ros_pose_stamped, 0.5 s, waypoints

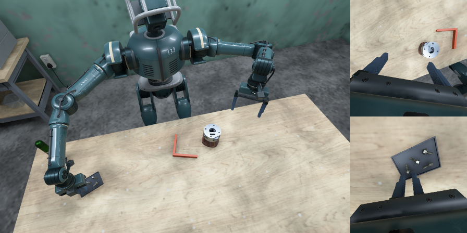R 548 -489 37, 0 0 -100, -21 98 0, 19. L 445 328 267, 21 -14 -97, -57 -82 -1, 104. Base. Camera 873 -53 907, -59 8 -80, 21 98 -5
right_pose: {position: {x: 0.5481, y: -0.4888, z: 0.0369}, orientation: {x: 0.105, y: -0.994, z: -0.001, w: 0.001}}
right_gripper: {position: 0.0188}
left_pose: {position: {x: 0.4446, y: 0.3279, z: 0.2669}, orientation: {x: 0.946, y: -0.297, z: 0.124, w: 0.036}}
left_gripper: {position: 0.1043}
base: {forward: 0.0000, left: 0.0000, turn_left: 0.000}

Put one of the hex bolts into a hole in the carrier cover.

right_pose: {position: {x: 0.5496, y: -0.4884, z: 0.0200}, orientation: {x: 0.107, y: -0.994, z: 0.000, w: 0.001}}
left_pose: {position: {x: 0.4447, y: 0.3273, z: 0.2667}, orientation: {x: 0.946, y: -0.295, z: 0.126, w: 0.039}}
base: {forward: 0.0000, left: -0.0004, turn_left: 0.000}
